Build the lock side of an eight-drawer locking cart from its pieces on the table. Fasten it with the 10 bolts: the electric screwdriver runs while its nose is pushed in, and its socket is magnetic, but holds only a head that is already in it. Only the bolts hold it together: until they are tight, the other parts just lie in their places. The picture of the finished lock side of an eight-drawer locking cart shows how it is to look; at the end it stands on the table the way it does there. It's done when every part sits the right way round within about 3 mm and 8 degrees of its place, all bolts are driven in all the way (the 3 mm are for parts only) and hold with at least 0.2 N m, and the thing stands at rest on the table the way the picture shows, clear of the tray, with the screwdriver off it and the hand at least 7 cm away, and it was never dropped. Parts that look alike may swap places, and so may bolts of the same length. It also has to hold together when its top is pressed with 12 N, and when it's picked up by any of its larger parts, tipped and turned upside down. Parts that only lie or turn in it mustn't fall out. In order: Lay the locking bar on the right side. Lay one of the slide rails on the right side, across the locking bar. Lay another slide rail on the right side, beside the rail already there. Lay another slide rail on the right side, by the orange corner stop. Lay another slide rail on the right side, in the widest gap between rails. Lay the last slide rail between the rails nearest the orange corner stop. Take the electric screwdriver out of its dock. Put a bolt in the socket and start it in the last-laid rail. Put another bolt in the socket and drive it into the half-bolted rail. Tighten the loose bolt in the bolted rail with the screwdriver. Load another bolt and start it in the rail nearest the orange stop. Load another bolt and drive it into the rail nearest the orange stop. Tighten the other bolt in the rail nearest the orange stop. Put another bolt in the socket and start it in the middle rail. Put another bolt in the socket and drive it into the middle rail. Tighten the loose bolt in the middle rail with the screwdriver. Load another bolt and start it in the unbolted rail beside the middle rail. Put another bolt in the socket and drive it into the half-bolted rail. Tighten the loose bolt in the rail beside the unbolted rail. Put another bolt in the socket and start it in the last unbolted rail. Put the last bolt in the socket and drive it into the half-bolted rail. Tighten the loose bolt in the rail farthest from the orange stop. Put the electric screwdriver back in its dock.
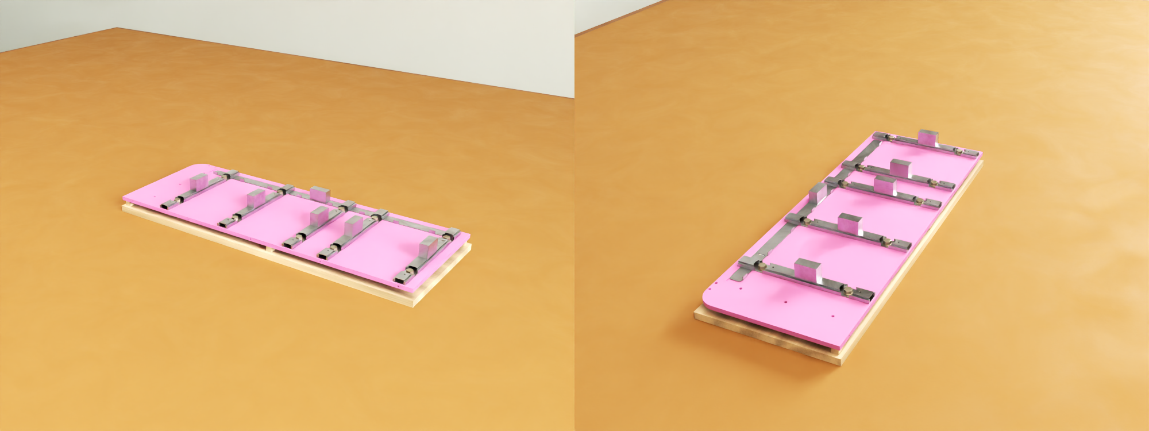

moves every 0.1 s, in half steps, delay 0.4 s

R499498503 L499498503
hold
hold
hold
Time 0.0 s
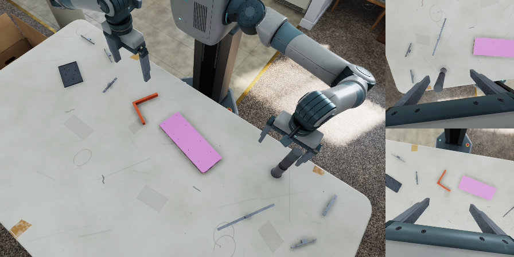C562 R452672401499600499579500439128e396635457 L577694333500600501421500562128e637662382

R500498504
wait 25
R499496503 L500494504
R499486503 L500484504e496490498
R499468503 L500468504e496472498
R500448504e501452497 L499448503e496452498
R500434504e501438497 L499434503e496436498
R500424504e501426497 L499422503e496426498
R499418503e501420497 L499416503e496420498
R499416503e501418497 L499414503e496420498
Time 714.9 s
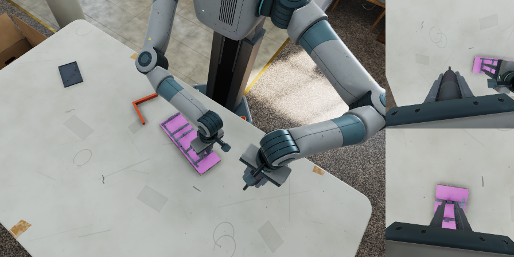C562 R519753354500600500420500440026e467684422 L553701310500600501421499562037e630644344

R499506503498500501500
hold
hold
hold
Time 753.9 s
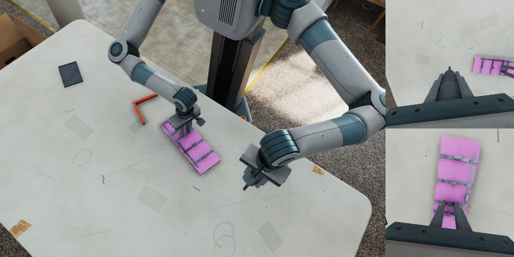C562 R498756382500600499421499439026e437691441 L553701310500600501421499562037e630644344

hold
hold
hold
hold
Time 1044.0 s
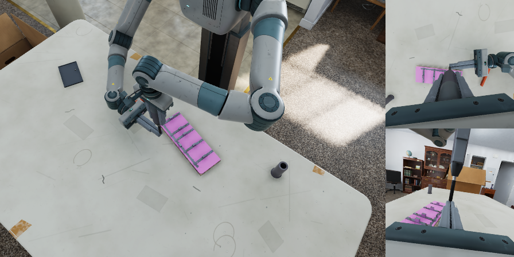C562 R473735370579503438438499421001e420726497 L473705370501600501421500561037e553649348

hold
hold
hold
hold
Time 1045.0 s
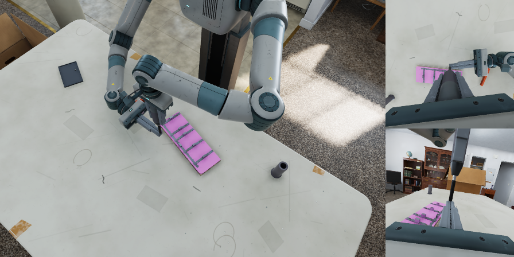C562 R473735370579502438438499421014e420726497 L473705370500600501421500562037e554649348

hold
hold
hold
hold
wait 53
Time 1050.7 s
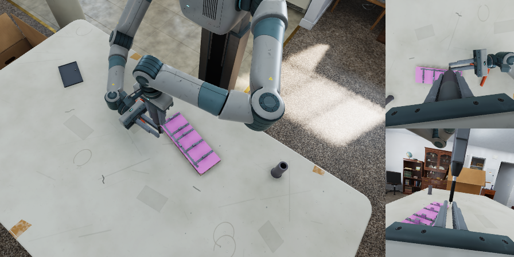C562 R473735370579502438438499421014e420726497 L473705370500600501421500562037e554650348

hold
hold
hold
hold
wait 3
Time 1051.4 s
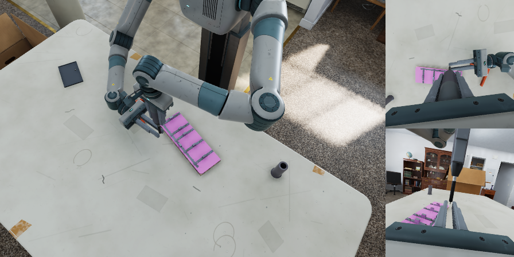C562 R473735370579502438438499421014e420726497 L473705370500600501421500561037e554650348

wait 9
R498498504
R492498509
R482500517 L499492503
R471500526 L499484503
R469502530 L499478503
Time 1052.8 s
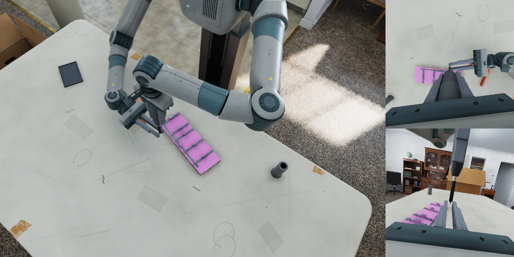C562 R473735370579502438438499421014e420726497 L473705370500600501421500561037e554650348

R475502524501500502500 L504478502
R494502513502500503485 L512484500
R521502497504500507500 L528496496
R549506481506500510500 L551508489
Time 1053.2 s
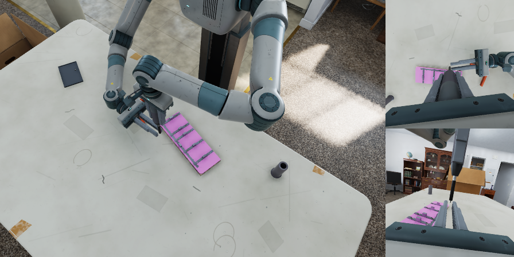C562 R470735373579502438438499421014e418726500 L473704370500600501421500562037e553649348

R578512467512500516500 L580520482
R600516456516500521500 L604526477
R615514452518500524500 L619532475
R620514452520500527500 L627534475
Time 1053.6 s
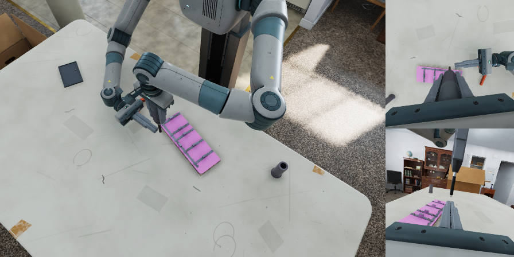C562 R469736374579504438438499421000e417725500 L475703370500600501421500561037e557649347

R622512451520500527500e485436391 L628536477
R622512451520500527500 L628536477
R620514452520500527500 L628536477
R617514455519500526500 L624536479
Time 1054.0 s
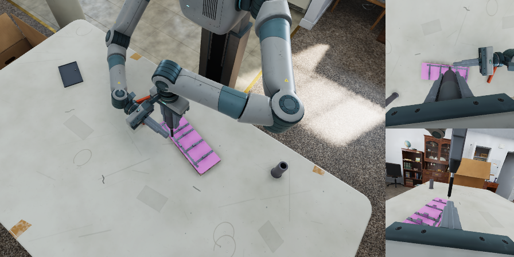C562 R488739366577520440439499421000e416721490 L493708365499600500421499562037e575652346

R607514461518500524500 L608534484
R590518469516500521500 L587534487
R563528477512500516500 L557538490e556504521
R539538487508502509500 L534542494
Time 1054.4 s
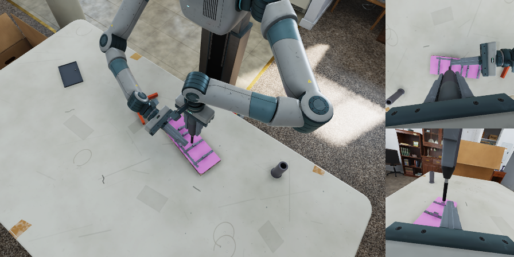C562 R505741359574536443439499421000e417710470 L511714362499600501421499562037e598654350

R518540494 L515538498
R507538500 L506530499
R502524503 L501516502
R502510503 L499508503
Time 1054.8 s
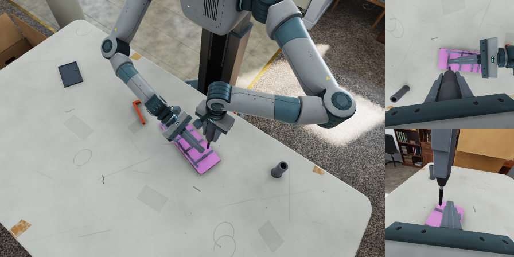C562 R520746353569549446439499421000e425705459 L525722359500600501421499562037e610655354

L499502503
L499500503
hold
hold
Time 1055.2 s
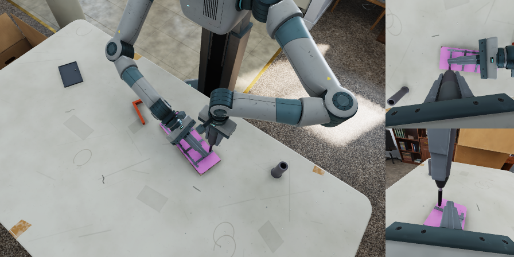C562 R521751352568549446439499421000e427707459 L526726358500600501421499562037e611656355

hold
hold
hold
hold
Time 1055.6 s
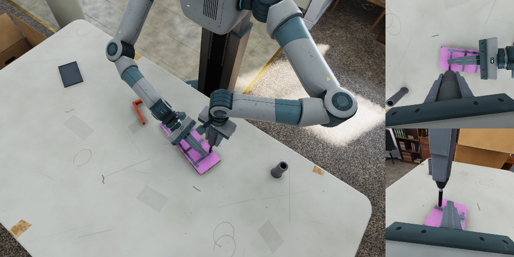C562 R521751352568549446438499421000e428707459 L526727358500600501421499562037e611657355

hold
hold
hold
hold
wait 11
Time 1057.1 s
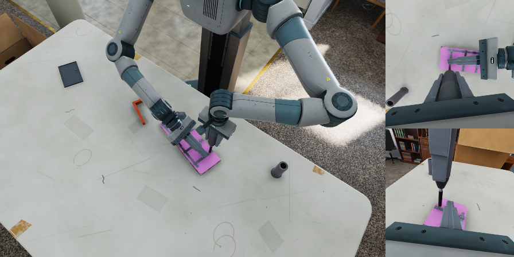C562 R521751352568549446438499421000e427707459 L526727358500600501421499562037e611657355

hold
hold
hold
hold
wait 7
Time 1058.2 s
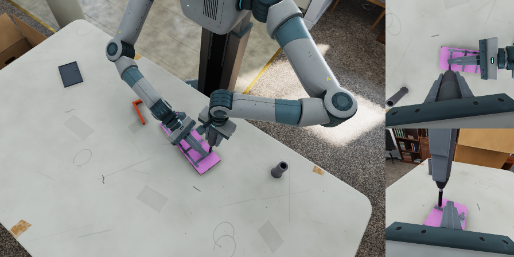C562 R521751352568549446438499421000e427707459 L526727358500600501421499562037e611657355

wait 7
R499500503 L499496503
R500504504 L499498503
R500508504 L499500503
R500510504 L499502503
R500510504 L500502504
R500510504 L500502504
R500514504501500502500 L499502503
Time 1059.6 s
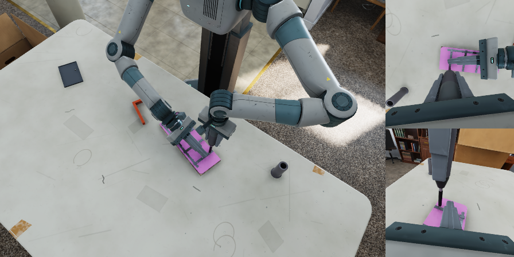C562 R521752352568549446438499421000e428708459 L526728358500600501421499562037e610657355

L501502502
L500504500
R499510505 L501504502
L499504503
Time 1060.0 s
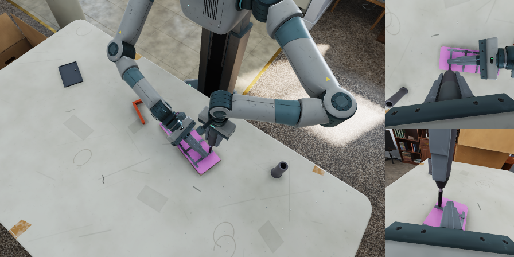C562 R521752352569548446438499421000e428708460 L526729359500600501421499562037e610657355

L499502503
R498508504 L499502503
L499502503
L499502503
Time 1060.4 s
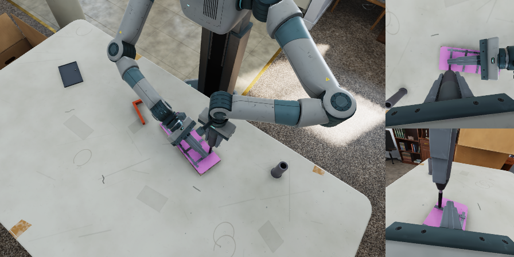C562 R521752352569548446438499421000e428708460 L526730359500600501421499561037e611658355

hold
hold
hold
hold
L501500502
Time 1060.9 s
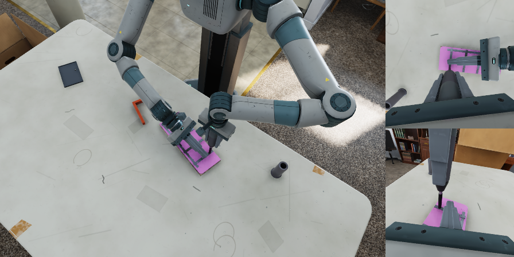C562 R521752352569549446438499421000e428708459 L526731359500600501421500561037e610658355

hold
hold
Re517526509 Le498544508
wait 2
R499508505
hold
L499502503
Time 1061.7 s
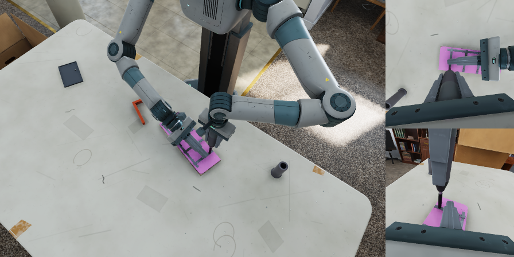C562 R521752352568549446438499421000e430711460 L526731359500600501421500562037e610662356

hold
hold
L499504503
hold
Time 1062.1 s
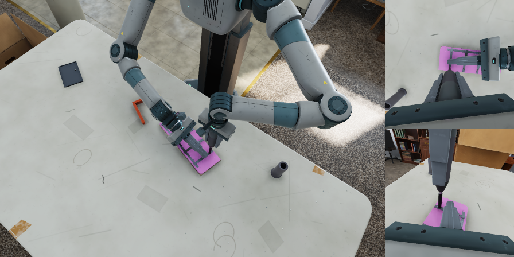C562 R521752352568549446438499421000e430712461 L526731359500600501421499561037e611664356

hold
hold
hold
hold
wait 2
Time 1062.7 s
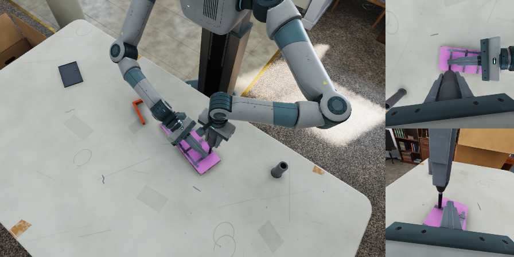C562 R521752352568549446438499421000e430712461 L526731359500600500421500561037e611664356

hold
hold
hold
Le498518504
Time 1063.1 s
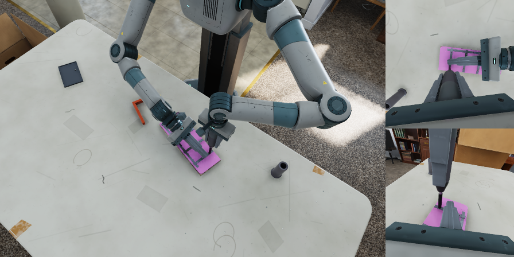C562 R521752352568549446438499421000e430712461 L526731359500600501421500561037e611664356

hold
hold
hold
hold
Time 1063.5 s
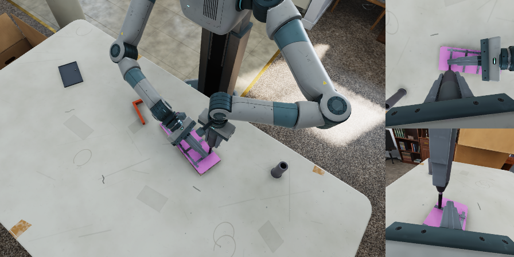C562 R521752352568549446438499421000e430712461 L526731359500600501421500561037e611664356

hold
hold
hold
hold
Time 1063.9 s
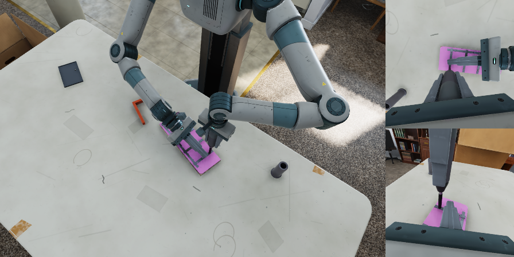C562 R521752352568549446438499421000e430712461 L526731359500600501421500561037e611666356

R498510504 L501500502
L501498502
L501494502
L499490503
L498488501
L498486501
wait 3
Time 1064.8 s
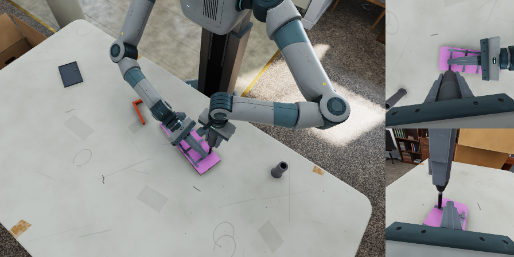C562 R521752352569549446438499421000e430712461 L526731359500600501421499561037e611666356

hold
hold
hold
hold
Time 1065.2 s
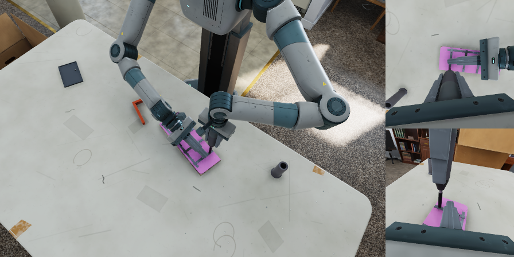C562 R521752352569549446438499421000e430712461 L526730359500600501421499561037e611665356

hold
hold
hold
hold
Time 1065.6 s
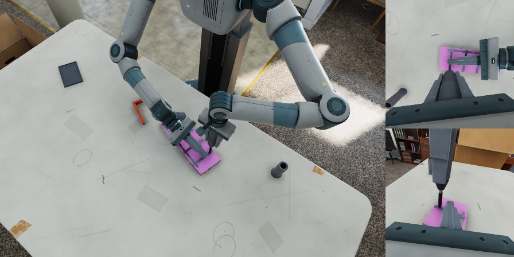C562 R521752352569549446438499421000e430712461 L526730359500600501421499561037e610665356

hold
hold
hold
hold
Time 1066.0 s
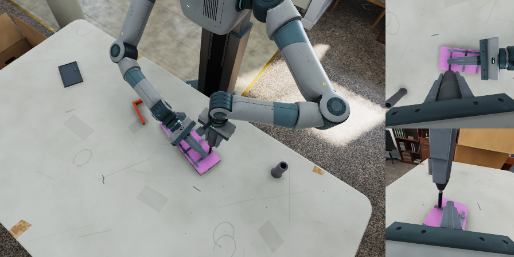C562 R521752352569549446438499421000e430712461 L526730359500600501421499562037e610665356

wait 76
L501488502
R499508505 L501476502
R499496505 L503458501
R497480506 L503442501
R490468510505502501500 L502440503
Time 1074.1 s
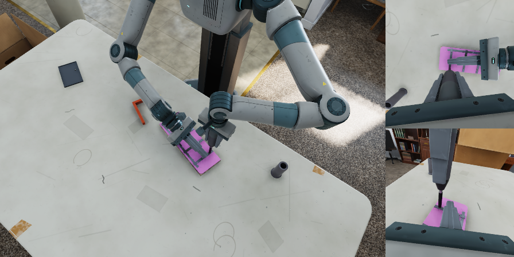C562 R521752352569549446438499421000e430712461 L526729359500600501421499562037e611665356

R478458517509504499500 L502452503
R459466533519510496500 L500470504
R437482550528516493500
R416496567536522491520
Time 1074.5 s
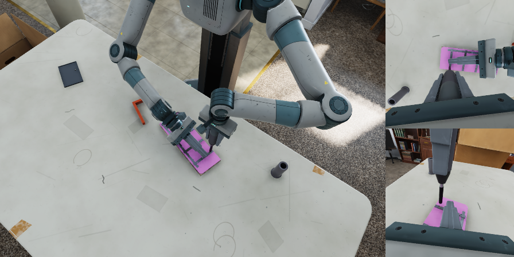C562 R520750353568550446438500422000e429711461 L526722358500600501421499561037e611662356

R402502578541526490500
R395504586545528490500
R390502589545530490500
R388500590545532490500
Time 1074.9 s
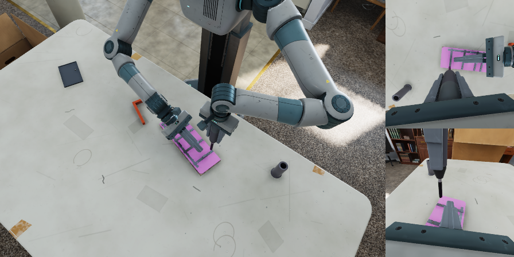C562 R512747359565555448433511427013e421709466 L526720358500600501421499562037e611661355

R388500590546534492500e428476571
R388500590544536493500
R388502590544536493500
R386504591543538494500
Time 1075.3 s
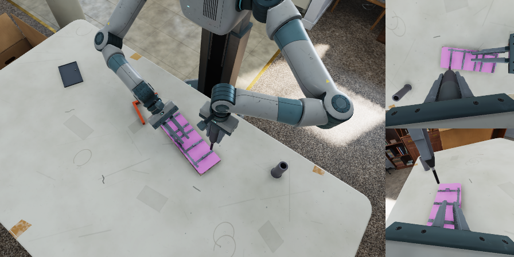C562 R492748374560565452422533447020e409708477 L526720358500600501421499561037e611661355

R386504591543538494500
R388504590541540495500
R389504592541540495500e447464577
R388504590539542496500 L499494503
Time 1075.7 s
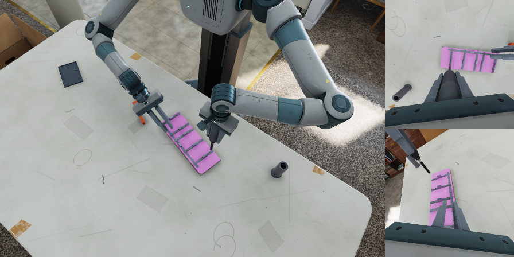C562 R476748386554572457416545470020e398704490 L526720358500600501421499561037e611661355

R385506589537544497500
R385504589537544497500
R388500590536544498500
R388498590534546499500
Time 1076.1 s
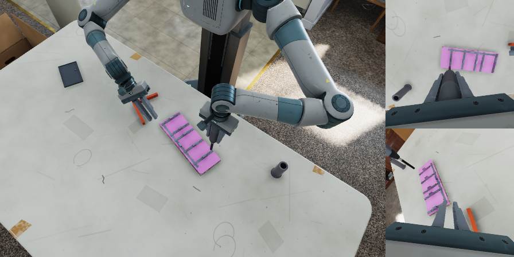C562 R456749402546581463414551505020e390699502 L526720358500600501421499561037e611661355

R389500592535546501500e468454572
R386502591533548502500
R385502589532548503500
R387502588530548504500
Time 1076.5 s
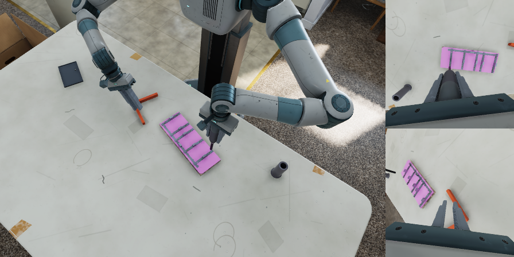C562 R438750416538587469420548536020e384693516 L526719358500600501421499561037e611661355

R388500590530548504500
R390500589529548506500
R391498591529550506500
R390500589527550507500
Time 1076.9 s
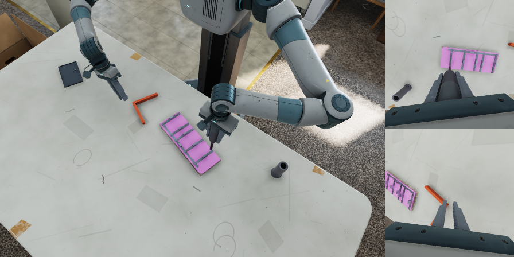C562 R419750430530592475433539563020e379686528 L526719358500600501421499561037e611661355

R387500588526552508500
R387500588524552509500e494460554
R388500586522552510500
R388498586520552511500
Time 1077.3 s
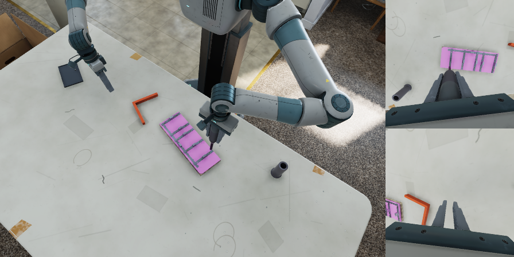C562 R402750444521596483453525584020e377679539 L526719358500600501421499561037e611661355

R390498589520552511500
R391498591519552512500
R392498590517552513500
R400498583515548514500
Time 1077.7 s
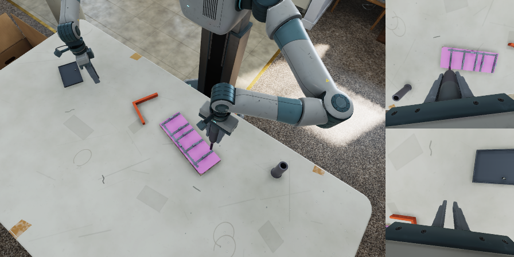C562 R383751458512599490478513597020e377673548 L526719358500600501421499561037e611661355

R412498572512542514500
R433508552509532511500
R455524535506522506500
R477532520
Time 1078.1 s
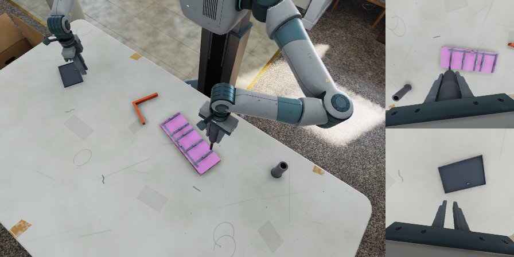C562 R368751470505600496503504600020e377668556 L526719359500600501421499561037e611661355

R490528510
R498516504
hold
hold
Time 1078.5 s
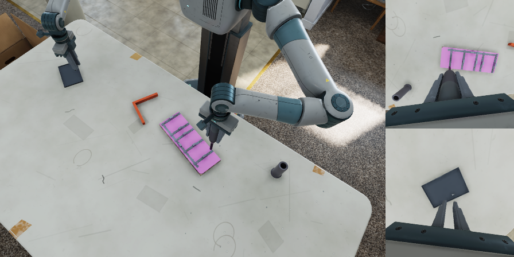C562 R359754477500600500518500598020e378668558 L526719359500600501421500561037e611661355

hold
hold
hold
hold
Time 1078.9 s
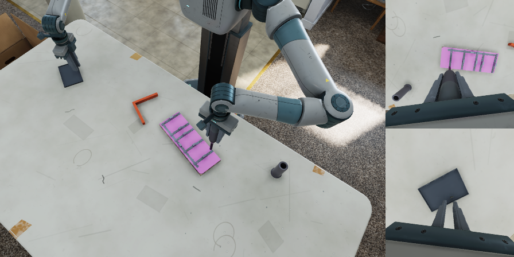C562 R359756477500600500518500598020e378668558 L526719359500600501421500561037e611661355

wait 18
R497500502 L493494504
R492504502 L482490508
R484510505 L460480514
R478518506 L435470519
R480522505 L408460525
R484524505 L390454529e373494467
R493518504 L379452530e364472468
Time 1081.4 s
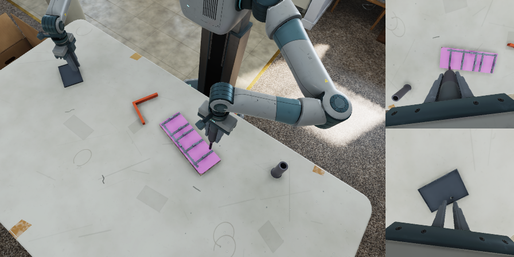C562 R357757477500600500518500598020e378669557 L522718360500600501421499561037e608661354

R497510502499500503500 L377452531e363456470
R500504500e496500493 L378452529e367442477
R501500495 L380452528
R501500490 L383452526e374454494
